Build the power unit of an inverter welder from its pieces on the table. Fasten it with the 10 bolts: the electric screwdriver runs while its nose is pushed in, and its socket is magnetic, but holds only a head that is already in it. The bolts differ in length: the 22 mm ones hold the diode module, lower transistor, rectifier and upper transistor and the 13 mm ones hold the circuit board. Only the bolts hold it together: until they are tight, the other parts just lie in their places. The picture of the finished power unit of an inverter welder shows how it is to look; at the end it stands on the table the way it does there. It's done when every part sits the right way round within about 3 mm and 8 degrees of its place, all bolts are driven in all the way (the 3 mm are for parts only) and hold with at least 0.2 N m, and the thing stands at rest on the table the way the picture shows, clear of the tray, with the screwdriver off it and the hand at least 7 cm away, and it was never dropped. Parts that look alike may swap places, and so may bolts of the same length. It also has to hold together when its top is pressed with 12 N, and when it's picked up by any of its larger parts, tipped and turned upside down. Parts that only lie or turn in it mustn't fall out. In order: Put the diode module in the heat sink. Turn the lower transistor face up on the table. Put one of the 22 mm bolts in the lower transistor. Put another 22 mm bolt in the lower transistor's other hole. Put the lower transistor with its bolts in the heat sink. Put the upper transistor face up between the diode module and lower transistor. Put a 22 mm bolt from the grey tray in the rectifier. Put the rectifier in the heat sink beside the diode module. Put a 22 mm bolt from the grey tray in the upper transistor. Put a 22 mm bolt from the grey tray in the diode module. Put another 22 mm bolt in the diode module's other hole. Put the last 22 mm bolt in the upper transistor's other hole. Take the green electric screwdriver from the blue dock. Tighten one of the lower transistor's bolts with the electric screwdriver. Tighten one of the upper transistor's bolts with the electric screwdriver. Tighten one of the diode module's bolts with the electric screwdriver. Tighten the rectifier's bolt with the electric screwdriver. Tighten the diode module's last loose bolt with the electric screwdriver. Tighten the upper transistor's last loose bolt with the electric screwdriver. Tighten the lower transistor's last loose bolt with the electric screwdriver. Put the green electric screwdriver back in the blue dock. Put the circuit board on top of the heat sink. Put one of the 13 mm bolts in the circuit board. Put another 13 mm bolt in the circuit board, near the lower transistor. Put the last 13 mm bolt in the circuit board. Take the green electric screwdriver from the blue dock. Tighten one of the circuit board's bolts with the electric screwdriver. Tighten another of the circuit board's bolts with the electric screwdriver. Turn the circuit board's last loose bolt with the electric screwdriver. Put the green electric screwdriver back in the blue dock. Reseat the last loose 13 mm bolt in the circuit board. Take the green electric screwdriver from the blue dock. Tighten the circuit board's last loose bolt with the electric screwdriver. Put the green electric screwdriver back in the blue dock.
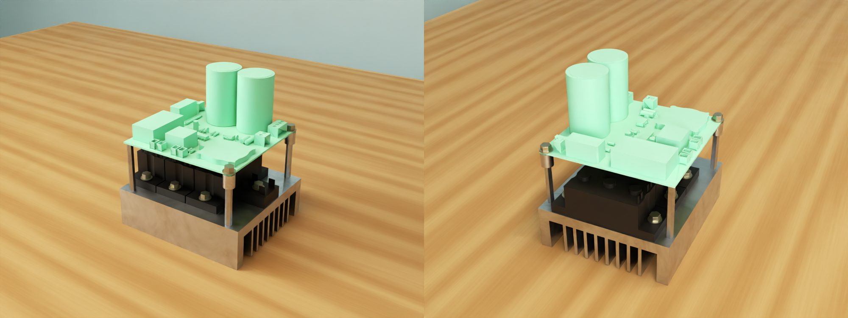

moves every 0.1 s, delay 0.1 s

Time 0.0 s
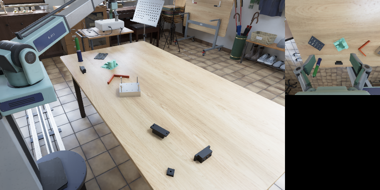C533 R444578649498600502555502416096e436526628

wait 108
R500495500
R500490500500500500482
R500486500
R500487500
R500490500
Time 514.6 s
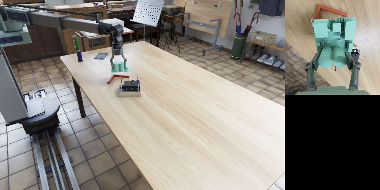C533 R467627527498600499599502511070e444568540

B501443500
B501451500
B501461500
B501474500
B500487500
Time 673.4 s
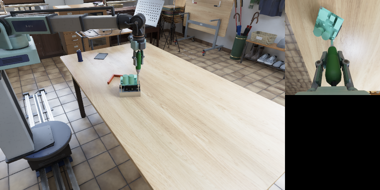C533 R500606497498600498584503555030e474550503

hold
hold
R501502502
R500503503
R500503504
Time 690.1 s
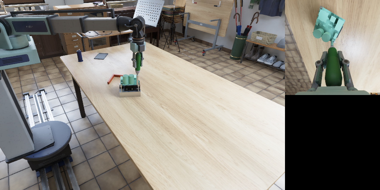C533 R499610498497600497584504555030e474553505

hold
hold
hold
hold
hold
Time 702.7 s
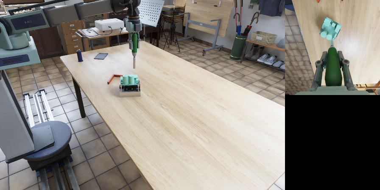C533 R493581503500600499584501555030e468530507

R462474542
R459480544
R456486544500500500500
R455490543
R455491544
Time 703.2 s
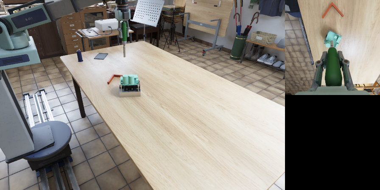C533 R476572521500600498584501555030e452521522

R455492546
R455493547500500500500
R454495548
R455498548
R456499548
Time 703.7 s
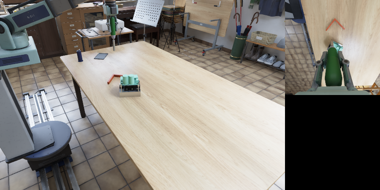C533 R458569540500600498584501555030e434519539

R457499547
R456498547
R456498547
R455498548500500500500
R455499548
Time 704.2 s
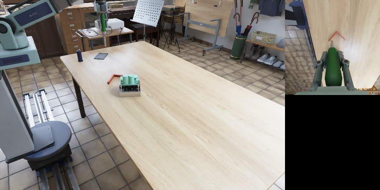C533 R439569561500600498584501555030e416520556

R454500548
R455501547
R457501547
R458500546
R458500546
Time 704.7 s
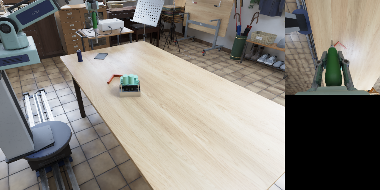C533 R421569581501600497584501555030e399521573

R457501545
R455502545
R456502544500500500500
R456502543
R456502544
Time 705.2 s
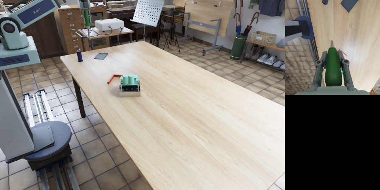C533 R403570600501600497584501555030e383522588

R456503546
R456504548
R456505549
R457509548
R458515546
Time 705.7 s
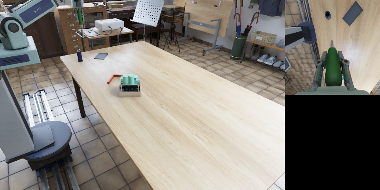C533 R385572620501600497584501555030e368524603

R460521543
R463528540
R469537534
R474546529
R478552524
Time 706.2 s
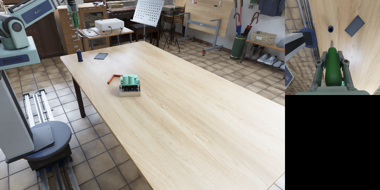C533 R369583637501600497584501555030e355531618

R480552519
R485543514
R491531508
R496516504
hold
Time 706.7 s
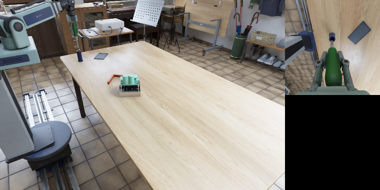C533 R363602644501600497584501555030e349547624

R499501501
hold
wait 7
R500500499
R501505499
R501511499501500499500
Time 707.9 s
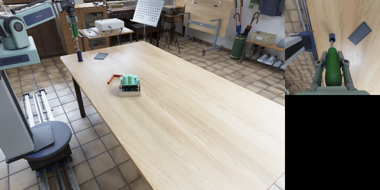C533 R362603644501600497584501555030e348549624

R501517499
R500522500
R500529500
R500535500
R500539500
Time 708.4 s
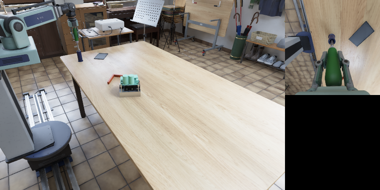C533 R363612644502600498584500555030e348555623

R500539499
R500532500
R500524500
R500513500
hold
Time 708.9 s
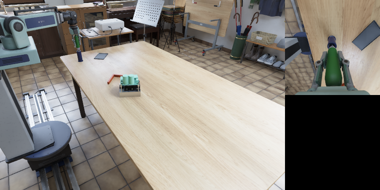C533 R363626644502600498584500555030e348567623

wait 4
R499500500
R499502500
R500504500
R500505500
R500506500
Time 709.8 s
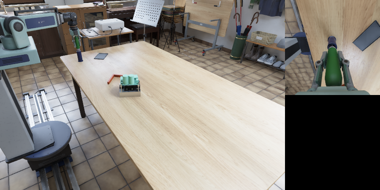C533 R363628644502600498584500555030e348569623

R500506500
R500505500
hold
hold
R500499500500500500500
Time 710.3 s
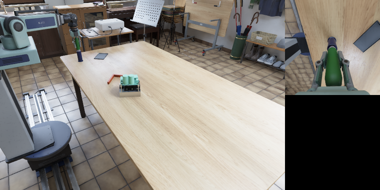C533 R362630644501600499584500555030e348571623

hold
hold
hold
hold
R500500500500500500518
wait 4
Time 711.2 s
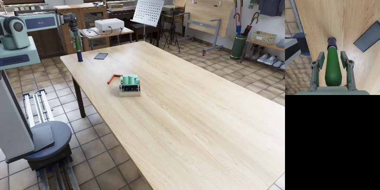C533 R362630644501600499584500555048e348571623

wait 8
R500499500
R500489499
R499477499
R499465499
R500460500
R501457501
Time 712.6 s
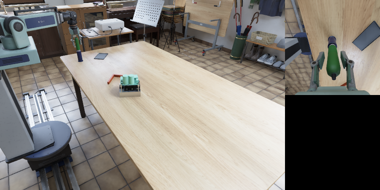C533 R362624644501600499584500555048e348566623

R501455500
R505455495500501500500
R511457488500503500500
R522462478499507500500
R532468469499510500482
